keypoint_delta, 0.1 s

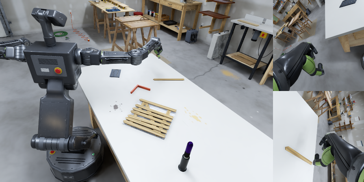R 228 699 1488, 41 91 3, -6 0 100, 22, tips 17 21 107, 17 73 108, 6 44 74, -10 40 66, -21 39 60. L -803 769 1478, 0 100 0, -59 0 -81, 25, tips 17 -19 106, 17 -75 108, 6 -44 75, -10 -40 66, -21 -39 60. Base. Camera 942, 2 59 81, 100 -4 0

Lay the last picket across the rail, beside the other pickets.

R500523500500501504500501495t500500500i500500500m500500500r500500499l500500500 L500500500t500500500i500500500m500500501r500500500l500500500
